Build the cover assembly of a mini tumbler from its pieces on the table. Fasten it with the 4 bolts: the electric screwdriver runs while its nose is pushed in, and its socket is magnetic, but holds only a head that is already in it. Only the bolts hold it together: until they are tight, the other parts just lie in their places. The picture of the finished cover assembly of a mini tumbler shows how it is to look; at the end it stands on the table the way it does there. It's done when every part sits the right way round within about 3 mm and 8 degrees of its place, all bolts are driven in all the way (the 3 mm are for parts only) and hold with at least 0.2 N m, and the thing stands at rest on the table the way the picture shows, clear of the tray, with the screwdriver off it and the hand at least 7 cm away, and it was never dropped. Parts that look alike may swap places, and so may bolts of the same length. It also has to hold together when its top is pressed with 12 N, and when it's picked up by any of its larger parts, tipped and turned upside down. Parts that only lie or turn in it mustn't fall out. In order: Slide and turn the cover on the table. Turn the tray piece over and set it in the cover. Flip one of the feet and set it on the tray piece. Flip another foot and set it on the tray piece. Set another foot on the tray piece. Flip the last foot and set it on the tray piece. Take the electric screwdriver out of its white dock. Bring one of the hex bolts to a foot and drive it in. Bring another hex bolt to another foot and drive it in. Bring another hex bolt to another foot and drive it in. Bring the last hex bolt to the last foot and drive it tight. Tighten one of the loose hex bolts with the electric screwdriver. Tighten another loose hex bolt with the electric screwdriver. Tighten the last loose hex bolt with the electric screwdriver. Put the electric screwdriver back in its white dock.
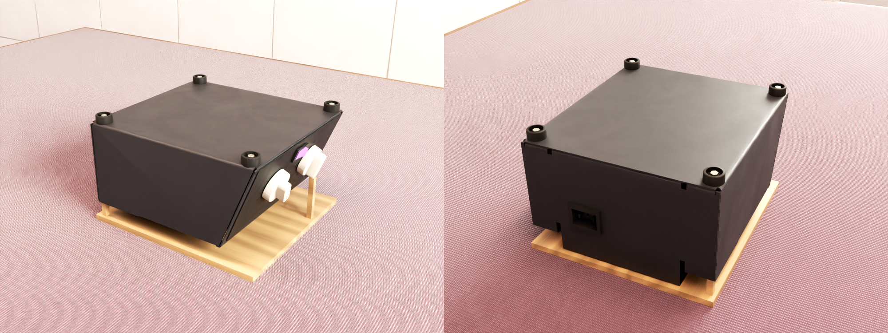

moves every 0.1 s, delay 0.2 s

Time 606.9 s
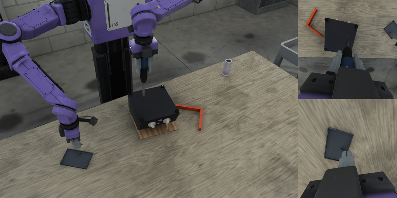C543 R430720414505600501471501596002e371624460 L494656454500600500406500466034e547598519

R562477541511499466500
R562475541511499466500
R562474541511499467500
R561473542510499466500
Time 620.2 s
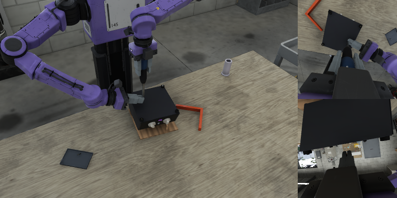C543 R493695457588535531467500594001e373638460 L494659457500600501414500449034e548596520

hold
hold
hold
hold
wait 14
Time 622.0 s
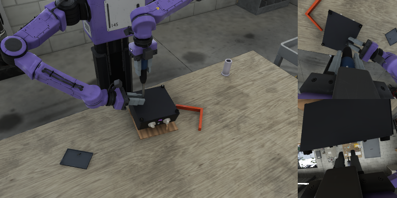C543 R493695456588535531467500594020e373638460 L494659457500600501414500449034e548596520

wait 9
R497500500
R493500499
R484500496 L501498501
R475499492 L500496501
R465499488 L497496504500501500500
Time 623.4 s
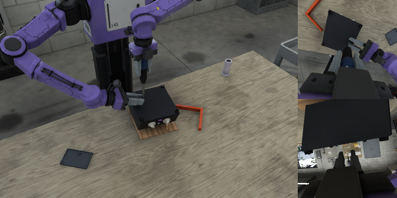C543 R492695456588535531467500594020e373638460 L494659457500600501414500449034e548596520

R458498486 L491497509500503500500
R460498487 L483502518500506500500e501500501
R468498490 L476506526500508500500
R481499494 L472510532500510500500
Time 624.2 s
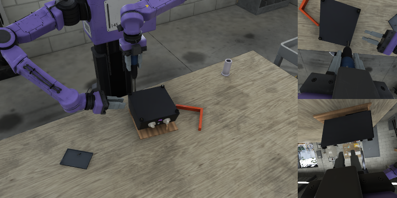C543 R473695450588535531467500594020e361634468 L483662469500600500408500461034e548595521

hold
hold
hold
hold
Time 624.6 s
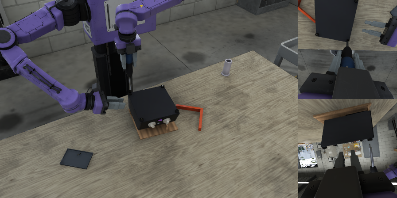C543 R473695449588535531467500594020e361634468 L479664474500600500406500465034e547595521

hold
hold
hold
hold
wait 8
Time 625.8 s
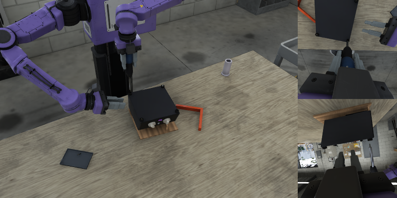C543 R473695449588535531467500594020e361634468 L479664473500600500406500465034e547595521

hold
hold
hold
hold
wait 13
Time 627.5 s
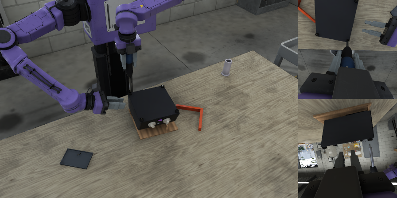C543 R473695449588535531467500594020e361634468 L479664473500600500406500465034e547595521

hold
hold
hold
hold
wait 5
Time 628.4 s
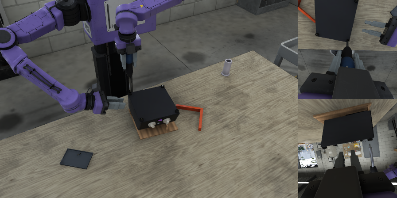C543 R473695449588535531467500594020e361634468 L479664473500600500406500465034e547595521

hold
L500500501
L499502501
L498505501
L498507500
L498508500500501500500
L499507500
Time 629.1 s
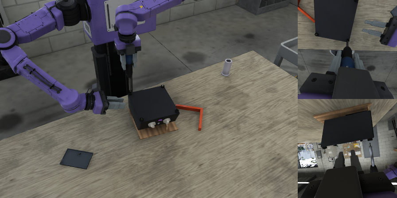C543 R473695449588535531467500594020e361634468 L478666474500600500406500465034e547596520

L500505501
L501504501
Le503505498
hold
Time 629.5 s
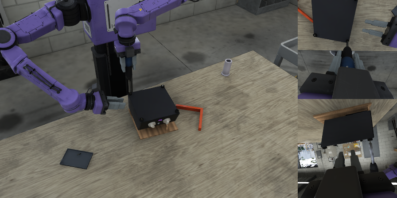C543 R473695449588535531467500594020e361634468 L478668474500600500406500466034e546597520

hold
hold
L500502500
hold
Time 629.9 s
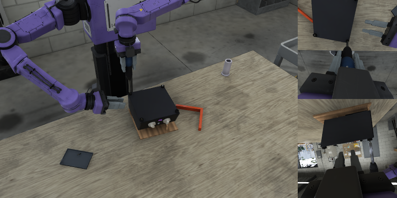C543 R473695450588535531467500594020e362634468 L478668474500600500406500466034e547598519

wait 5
L500499501
L500497501
L500497501
hold
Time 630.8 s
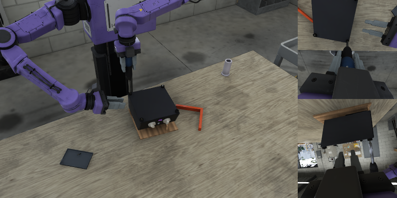C543 R473695450588535531467500594020e362634468 L478668474500600500406500466034e547598519

L501499501
L501500501
L500501500
L500501500
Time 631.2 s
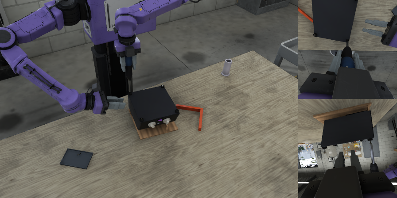C543 R473695449588535531467500594020e362634468 L478668474500600500406500466034e547597519

L499501500
hold
hold
hold
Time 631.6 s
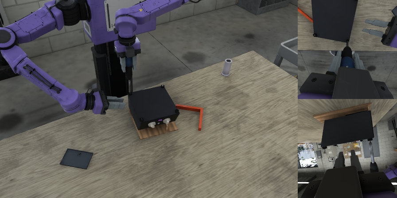C543 R473695449588535531467500594020e362634468 L478668474500600500406500466034e547598519

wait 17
R499501500499497501500
R497502499499493503503 L500500500
R492504497497485506500 L500501500
R487507495495477509494
R482510493491468512500e527500478 L501501500
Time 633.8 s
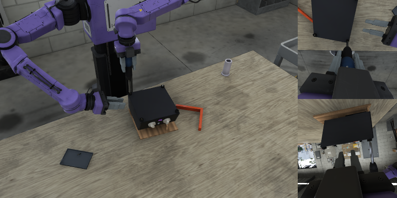C543 R473695449587536534464500593023e362634468 L478668474500600500406500466034e547598519

R478513491488461514494
R475513488485457515500 L501500501
R474513486483455514500
R473513485482454512500
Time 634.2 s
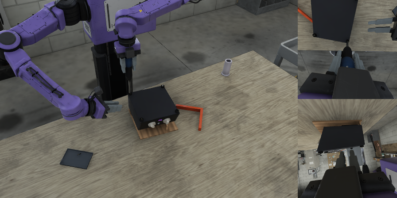C543 R468698447567549555436502576015e370634461 L478669474500600500406500466034e547598519

R473513484481453509497e540494482 L499500501
R473512482480453507507 L499500500
R474511480479454504500
R475511479478454501500e513496495 L500500500
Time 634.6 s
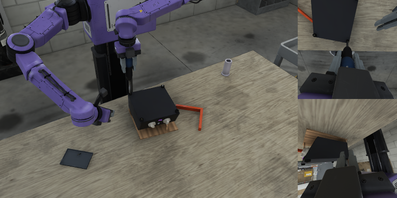C543 R459703442525569568405502532012e385631453 L478669474500600500406500466034e547598519

R476511479478454497500 L500501501e501502500
R478511479479453494500e493502502 L501503501
R480510478481454492503 L501505500e501500498
R481512478482454490500e478508508 L501506500
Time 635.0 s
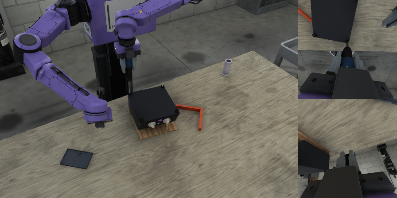C543 R450707435490585552403502478012e391630451 L478670474500600500406500466034e547599519

R482510477484454487496 L500504501e500499498
R484510477486454484500e466510516
R486509478488455483500
R487512479490455482500 L499504500
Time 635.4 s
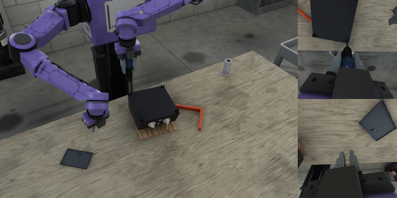C543 R443711427480595523429502429014e385631453 L478671474500600500406500466034e547600519

R487511480492455480500
R488509481496455479500
R487508482499455479500
R487508484502455479500 L501503500
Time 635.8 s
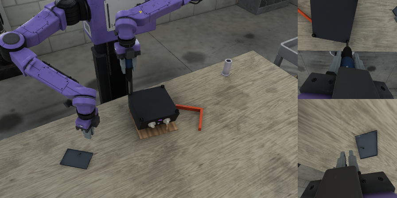C543 R439714419495600503477502403011e373633459 L478670474500600500406500466034e547599519

R487509485504456480500e493508507 L502504500
R489510488505461482500
R491512490505468485500 L502504501
R493514493504477490500
